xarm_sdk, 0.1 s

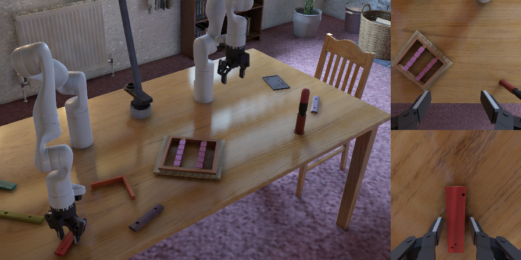R 553 -605 28, 0 0 -100, 80 60 0, 48. L 418 190 306, 0 0 -100, 0 100 0, 85. Camera 1621 -916 1126, -66 51 -55, 60 80 2
right.set_servo_cartesian([552.8, -604.8, 27.5, -180.0, 0.2, 127.1])
right.set_gripper_position(480)
left.set_servo_cartesian([418.5, 189.8, 306.2, -179.9, 0.0, -179.9])
left.set_gripper_position(850)

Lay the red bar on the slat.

right.set_servo_cartesian([552.9, -604.8, 27.5, -180.0, 0.3, 127.1])
right.set_gripper_position(81)
left.set_servo_cartesian([418.5, 189.7, 306.2, -179.9, 0.0, -179.9])
